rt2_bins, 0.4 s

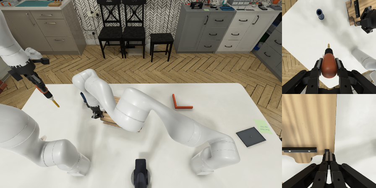R 326 247 881, 1 3 -100, -97 25 0, 1. L 342 484 1125, -3 0 -100, -57 -82 1, 34. Camera -84 -1 1581, 63 -1 -77, -1 -100 0

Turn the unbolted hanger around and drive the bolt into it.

0 128 128 128 128 128 128 216 128 128 128 128 128 128 255
